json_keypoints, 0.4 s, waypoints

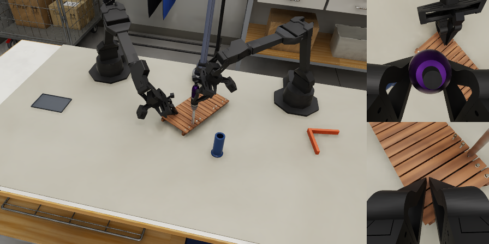R 324 -63 35, -32 55 -77, 87 50 0, 4. L 366 21 161, 11 -42 -90, -97 -26 0, 30. Camera 1261 138 887, -72 -12 -69, -21 98 4
{"right": {"points": [362.8, -129.4, 127.2, 314.0, -69.0, 35.0, 334.8, -57.0, 35.0]}, "left": {"points": [352.8, 71.6, 269.2, 341.9, 15.0, 161.1, 389.8, 27.7, 160.9]}}

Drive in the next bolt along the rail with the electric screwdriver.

{"right": {"points": [363.1, -130.1, 127.5, 314.0, -69.7, 35.3, 334.8, -57.6, 35.4]}, "left": {"points": [351.1, 72.0, 268.9, 343.7, 15.4, 160.9, 387.3, 27.1, 161.2]}}
